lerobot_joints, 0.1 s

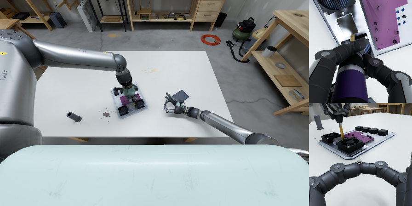R joints 18 41 -58 76 -12 44 118, 500 -74 70, 34 94 -3, 94 -34 -1, 0, tips 0 -8 128, 23 84 143, 0 5 131, -23 79 145. L joints 96 29 -121 100 -59 -3 -21, 523 153 125, 7 -2 -100, 100 0 7, 24, tips 0 8 144, 23 -2 147, 0 -33 146, -23 10 140. Torso joints 800. Base. Head 0 60. Camera 121 -1 749, 50 0 -87, 0 -100 0
{"right_j1.pos": 18.2, "right_j2.pos": 40.9, "right_j3.pos": -58.2, "right_j4.pos": 76.4, "right_j5.pos": -12.1, "right_j6.pos": 43.9, "right_j7.pos": 118.2, "right_grip.pos": 0, "right_thumb_x.pos": 0.0, "right_thumb_y.pos": -8.3, "right_thumb_z.pos": 128.0, "right_index_x.pos": 23.0, "right_index_y.pos": 83.9, "right_index_z.pos": 143.2, "right_middle_x.pos": 0.0, "right_middle_y.pos": 5.0, "right_middle_z.pos": 130.6, "right_ring_x.pos": -23.0, "right_ring_y.pos": 79.4, "right_ring_z.pos": 144.8, "left_j1.pos": 95.9, "left_j2.pos": 29.3, "left_j3.pos": -121.1, "left_j4.pos": 100.2, "left_j5.pos": -58.5, "left_j6.pos": -2.8, "left_j7.pos": -20.8, "left_grip.pos": 19, "left_thumb_x.pos": 0.0, "left_thumb_y.pos": 8.4, "left_thumb_z.pos": 144.2, "left_index_x.pos": 23.0, "left_index_y.pos": -1.7, "left_index_z.pos": 146.8, "left_middle_x.pos": 0.0, "left_middle_y.pos": -33.0, "left_middle_z.pos": 146.1, "left_ring_x.pos": -23.0, "left_ring_y.pos": 10.3, "left_ring_z.pos": 139.8, "t1.pos": 799.9, "forward.pos": 0.0, "left.pos": 0.0, "turn_left.pos": 0.0, "pan.pos": -0.1, "tilt.pos": 60.1}

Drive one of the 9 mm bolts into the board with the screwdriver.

{"right_j1.pos": 18.2, "right_j2.pos": 40.9, "right_j3.pos": -58.2, "right_j4.pos": 76.4, "right_j5.pos": -12.1, "right_j6.pos": 43.9, "right_j7.pos": 118.2, "right_grip.pos": 0, "right_thumb_x.pos": 0.0, "right_thumb_y.pos": -2.9, "right_thumb_z.pos": 123.5, "right_index_x.pos": 23.0, "right_index_y.pos": 88.6, "right_index_z.pos": 140.0, "right_middle_x.pos": 0.0, "right_middle_y.pos": 0.3, "right_middle_z.pos": 129.4, "right_ring_x.pos": -23.0, "right_ring_y.pos": 79.1, "right_ring_z.pos": 145.0, "left_j1.pos": 95.6, "left_j2.pos": 29.4, "left_j3.pos": -121.3, "left_j4.pos": 100.2, "left_j5.pos": -58.1, "left_j6.pos": -3.2, "left_j7.pos": -21.0, "left_grip.pos": 7, "left_thumb_x.pos": 0.0, "left_thumb_y.pos": -8.6, "left_thumb_z.pos": 135.2, "left_index_x.pos": 23.0, "left_index_y.pos": -0.8, "left_index_z.pos": 146.4, "left_middle_x.pos": 0.0, "left_middle_y.pos": -5.8, "left_middle_z.pos": 137.5, "left_ring_x.pos": -23.0, "left_ring_y.pos": 10.6, "left_ring_z.pos": 139.8, "t1.pos": 799.6, "forward.pos": 0.0, "left.pos": -0.1, "turn_left.pos": 0.0, "pan.pos": -0.1, "tilt.pos": 60.1}
